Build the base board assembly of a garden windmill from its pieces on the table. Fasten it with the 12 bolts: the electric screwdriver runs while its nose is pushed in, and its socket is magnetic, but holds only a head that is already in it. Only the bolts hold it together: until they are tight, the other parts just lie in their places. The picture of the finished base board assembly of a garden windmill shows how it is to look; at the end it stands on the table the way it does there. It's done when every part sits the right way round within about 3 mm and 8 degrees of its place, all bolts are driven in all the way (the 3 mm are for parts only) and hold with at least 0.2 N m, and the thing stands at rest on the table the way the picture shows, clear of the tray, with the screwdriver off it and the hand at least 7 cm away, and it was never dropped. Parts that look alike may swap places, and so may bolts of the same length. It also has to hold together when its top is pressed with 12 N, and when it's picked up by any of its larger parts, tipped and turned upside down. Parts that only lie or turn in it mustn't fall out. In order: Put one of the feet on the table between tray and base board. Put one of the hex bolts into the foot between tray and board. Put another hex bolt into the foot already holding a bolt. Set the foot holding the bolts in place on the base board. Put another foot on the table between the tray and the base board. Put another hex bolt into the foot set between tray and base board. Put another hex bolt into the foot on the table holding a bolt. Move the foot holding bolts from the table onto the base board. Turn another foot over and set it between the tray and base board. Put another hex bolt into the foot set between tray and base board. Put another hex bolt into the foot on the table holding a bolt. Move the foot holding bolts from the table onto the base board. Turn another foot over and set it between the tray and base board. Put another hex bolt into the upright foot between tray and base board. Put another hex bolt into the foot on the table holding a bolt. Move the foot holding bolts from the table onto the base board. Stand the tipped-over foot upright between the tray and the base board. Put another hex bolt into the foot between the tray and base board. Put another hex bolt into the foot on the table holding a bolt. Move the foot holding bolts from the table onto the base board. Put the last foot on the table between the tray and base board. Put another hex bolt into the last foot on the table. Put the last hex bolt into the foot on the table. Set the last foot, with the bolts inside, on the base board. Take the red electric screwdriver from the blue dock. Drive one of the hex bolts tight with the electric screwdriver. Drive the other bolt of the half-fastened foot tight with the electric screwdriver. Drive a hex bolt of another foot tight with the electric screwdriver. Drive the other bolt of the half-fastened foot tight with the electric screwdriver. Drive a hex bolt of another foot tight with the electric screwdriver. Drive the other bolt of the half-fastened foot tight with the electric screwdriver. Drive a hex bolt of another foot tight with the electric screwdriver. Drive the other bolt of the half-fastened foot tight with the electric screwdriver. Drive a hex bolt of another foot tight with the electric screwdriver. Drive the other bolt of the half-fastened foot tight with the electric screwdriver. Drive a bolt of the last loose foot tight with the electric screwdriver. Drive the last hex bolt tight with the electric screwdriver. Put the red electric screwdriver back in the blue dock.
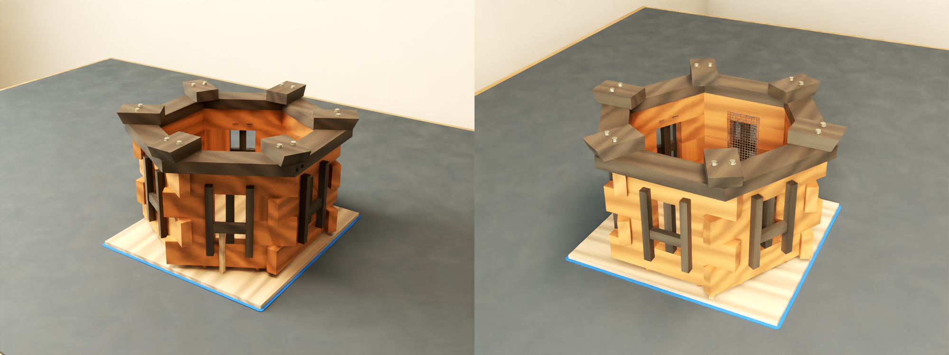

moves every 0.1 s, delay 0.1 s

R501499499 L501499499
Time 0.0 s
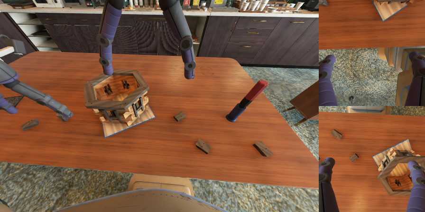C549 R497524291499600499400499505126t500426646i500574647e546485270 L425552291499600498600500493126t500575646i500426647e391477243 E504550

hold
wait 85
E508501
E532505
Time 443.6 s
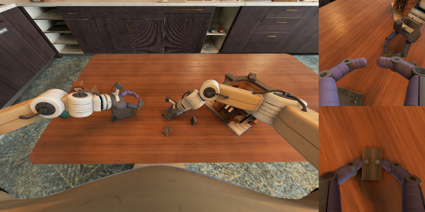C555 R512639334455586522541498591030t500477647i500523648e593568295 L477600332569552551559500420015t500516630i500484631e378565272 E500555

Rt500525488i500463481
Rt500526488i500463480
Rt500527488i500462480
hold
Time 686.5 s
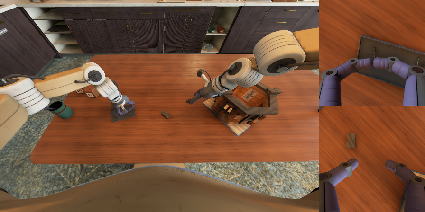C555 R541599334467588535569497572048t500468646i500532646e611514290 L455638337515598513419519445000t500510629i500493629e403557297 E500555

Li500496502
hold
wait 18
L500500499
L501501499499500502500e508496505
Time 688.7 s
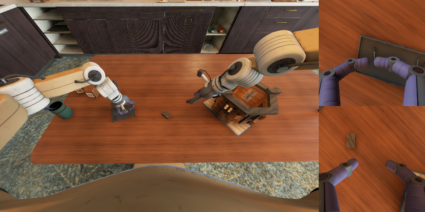C555 R541599334467588535569497572048t500468646i500532646e611514290 L455638337515598513419519445006t500511630i500489631e404557297 E500555

L501503498497501504500
L501506498495501507500e524492511
L501508498494501508500
L502508498495501509500e533493511
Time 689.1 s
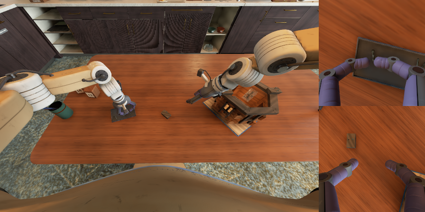C555 R541599334467588535569497572048t500468646i500532646e611514290 L456641337505600505417508445006t500511630i500489631e411554301 E500555

L501508497496500508500
L500506499497500505500
L499506499
L500506499500500501500
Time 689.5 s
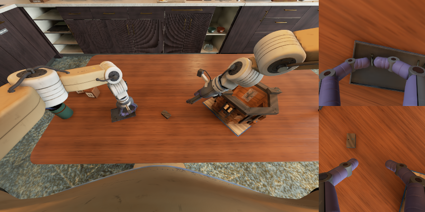C555 R541599334467588535569497572048t500468646i500532646e611514290 L456644337499600502416500445006t500511630i500489631e419554303 E500555

L500504498
L500501499
hold
L499499499
hold
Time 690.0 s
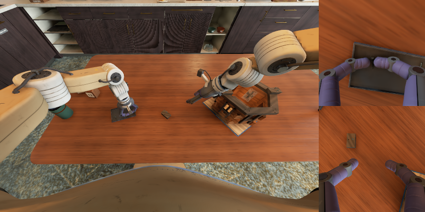C555 R541599334467588535569497572048t500468646i500532646e611514290 L456645337499600502416500445005t500511630i500489630e420554303 E500555

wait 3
Lt500495500i500505500
hold
Lt500495500i500505500
L500500498t500500499i500501499
Lt500499498i500504497
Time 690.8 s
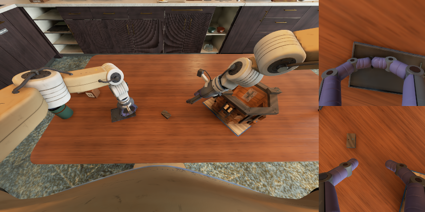C555 R541599334467588535569497572048t500468646i500532646e611514290 L456645337499600502416500445000t500507630i500493631e420554303 E500555

L500499498t500498498
hold
L499499499i500504498
Li500505498
